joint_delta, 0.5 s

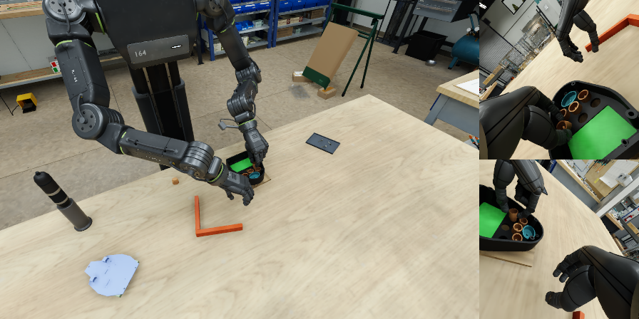R joints 47 10 -59 64 59 -53 -27, 562 40 44, 0 0 -100, 43 90 0, 24, tips 12 21 105, 18 58 105, 3 58 105, -11 58 103, -23 59 92. L joints 3 28 -32 115 -2 -70 43, 460 162 38, 8 2 -100, -100 -3 -8, 7, tips 13 -25 105, 14 -52 104, 5 -37 56, -8 -35 50, -18 -34 45. Torso joints 753. Base. Camera 943 -161 617, -63 34 -70, 49 87 -1

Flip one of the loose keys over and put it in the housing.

R500500500501500499500499t500500500i500500500l500499500 L475504499517436548529502t500500500i500494501m500500500r500500500l500500500 B500500500
